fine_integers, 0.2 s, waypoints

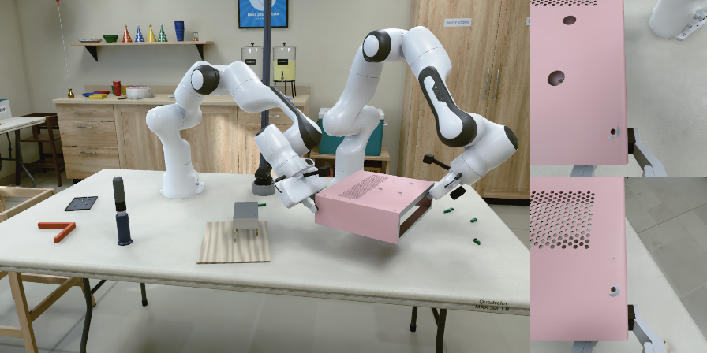R 560 256 161, 30 61 -74, 90 -44 0, 11. L 403 610 163, -31 -61 -73, -89 45 0, 11. Camera 1748 316 617, -94 -17 -29, -17 99 -1
55993,25591,16093,-22248,-13783,-8636,1122,40302,61043,16285,12925,-20881,5055,1134

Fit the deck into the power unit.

59302,21020,16776,-22175,-13826,-8640,2,40987,54283,16749,13851,-20423,5397,0
